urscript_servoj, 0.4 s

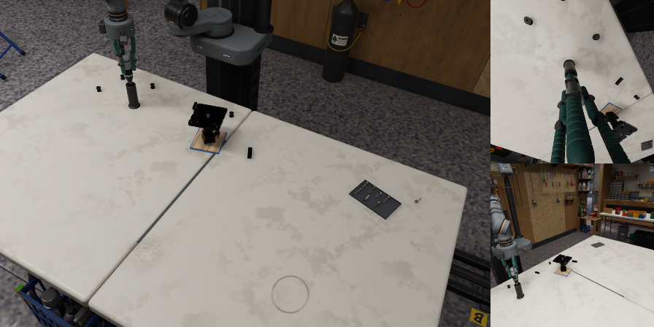R joints 33 -19 8 116 -18 67 58, 470 -156 185, 0 0 -100, -100 1 0, 32. Torso joints 682. Base. Camera 1535 866 1098, -64 -30 -71, -46 89 4
servoj([0.5771, -0.3272, 0.1355, 2.0172, -0.3148, 1.1641, 1.0120])
rq_move(191)
set_torso([0.682])
set_base([0.000, 0.000, 0.0000])

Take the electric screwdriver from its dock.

servoj([0.5717, -0.3196, 0.0826, 1.8587, -0.4044, 1.4262, 0.9192])
rq_move(254)
